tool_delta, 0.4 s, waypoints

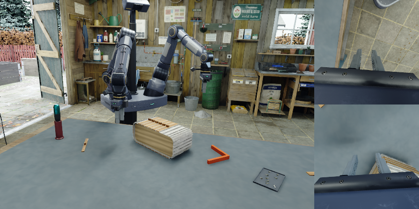R -192 420 1138, 1 100 0, 29 0 96, 44. L 326 314 1470, 0 100 0, 0 0 100, 24. Base. Camera 567, 1 28 96, 100 -3 0

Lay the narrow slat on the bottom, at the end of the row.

R621445559500501461500 L500500500500500500500 B500500500
